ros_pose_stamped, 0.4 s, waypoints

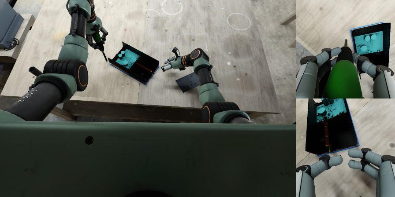R 608 -90 96, 31 61 -73, 74 -63 -21, 9, tips 0 -14 129, 12 12 131, -12 12 131. L 643 260 236, -2 3 -100, 68 -74 -3, 20, tips 0 20 145, 12 -16 146, -12 -18 146. Base. Camera 112 4 830, 36 0 -93, 1 -100 0
right_pose: {position: {x: 0.6076, y: -0.0897, z: 0.0956}, orientation: {x: -0.859, y: -0.354, z: -0.280, w: 0.239}}
right_gripper: {position: 0.0092}
right_thumb: {thumb_x: 0.0000, thumb_y: -0.0139, thumb_z: 0.1290}
right_index: {index_x: 0.0115, index_y: 0.0125, index_z: 0.1308}
right_middle: {middle_x: -0.0115, middle_y: 0.0123, middle_z: 0.1307}
left_pose: {position: {x: 0.6425, y: 0.2603, z: 0.2363}, orientation: {x: -0.932, y: -0.363, z: 0.003, w: 0.015}}
left_gripper: {position: 0.0199}
left_thumb: {thumb_x: 0.0000, thumb_y: 0.0197, thumb_z: 0.1447}
left_index: {index_x: 0.0115, index_y: -0.0164, index_z: 0.1457}
left_middle: {middle_x: -0.0115, middle_y: -0.0182, middle_z: 0.1456}
base: {forward: 0.0000, left: 0.0000, turn_left: 0.000}

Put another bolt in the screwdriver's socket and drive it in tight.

right_pose: {position: {x: 0.6069, y: -0.0907, z: 0.0961}, orientation: {x: -0.859, y: -0.354, z: -0.281, w: 0.240}}
right_gripper: {position: 0.0087}
right_thumb: {thumb_x: 0.0000, thumb_y: -0.0131, thumb_z: 0.1292}
right_index: {index_x: 0.0115, index_y: 0.0124, index_z: 0.1307}
right_middle: {middle_x: -0.0115, middle_y: 0.0116, middle_z: 0.1308}
left_pose: {position: {x: 0.6418, y: 0.2591, z: 0.2380}, orientation: {x: -0.932, y: -0.363, z: 0.003, w: 0.016}}
left_gripper: {position: 0.0053}
left_thumb: {thumb_x: 0.0000, thumb_y: -0.0098, thumb_z: 0.1303}
left_index: {index_x: 0.0115, index_y: 0.0065, index_z: 0.1352}
left_middle: {middle_x: -0.0115, middle_y: 0.0104, middle_z: 0.1308}
base: {forward: -0.0202, left: -0.0637, turn_left: 0.003}
